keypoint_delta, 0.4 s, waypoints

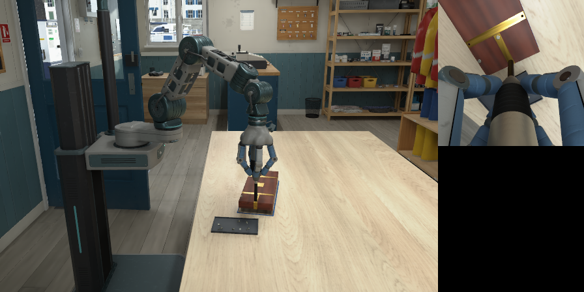R 116 455 1179, -3 100 -6, 11 -5 -99, 25, tips 0 -27 155, 28 0 156, 0 16 156, -15 0 156. Base. Camera 1374, 0 30 95, 100 1 0

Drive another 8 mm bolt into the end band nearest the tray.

R501502500499500485496502515t501527485i457490469m509471480r526489482 B500500500
